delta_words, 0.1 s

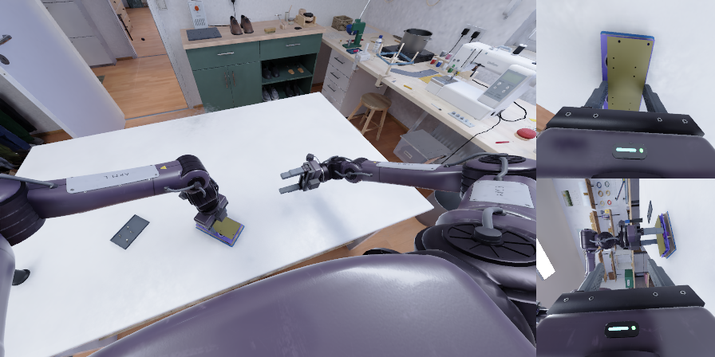R 53 497 343, -95 -1 -33, -1 100 0, 78. L -182 625 259, 0 100 0, 44 0 90, 63. Base. Camera 666, 0 81 59, 100 0 0

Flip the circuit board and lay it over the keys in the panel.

R right 0 L down 1 tipaway 0 open 11 B500500500
